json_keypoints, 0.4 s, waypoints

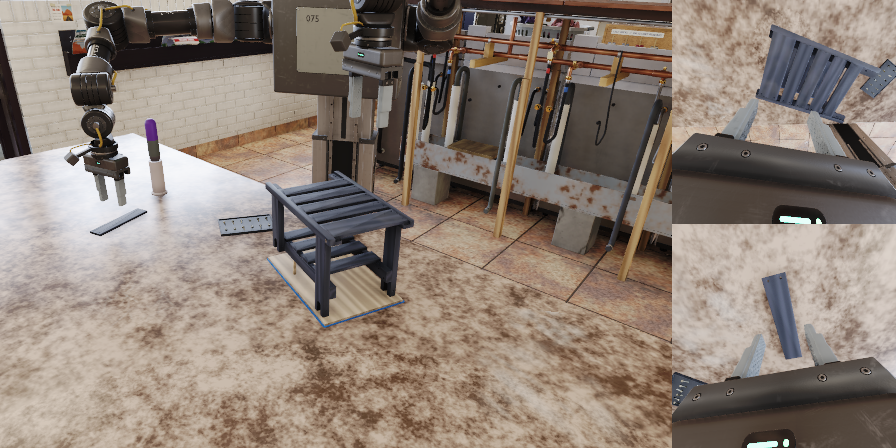R 436 -534 76, -1 0 -100, -26 -97 0, 56. L 638 155 398, 0 0 -100, -71 -70 0, 70. Base. Camera 1545 254 624, -89 -15 -44, -18 98 3
{"right": {"points": [436.5, -533.2, 196.0, 445.3, -497.0, 75.9, 426.0, -570.0, 76.2]}, "left": {"points": [638.1, 155.6, 518.2, 606.5, 123.6, 398.3, 670.1, 186.7, 398.1]}, "base": [0.0, 0.0, 0.000]}

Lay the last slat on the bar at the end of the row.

{"right": {"points": [435.0, -535.6, 130.0, 444.3, -499.1, 10.0, 424.9, -572.2, 10.1]}, "left": {"points": [638.2, 155.3, 518.3, 606.6, 123.3, 398.4, 670.2, 186.4, 398.3]}}
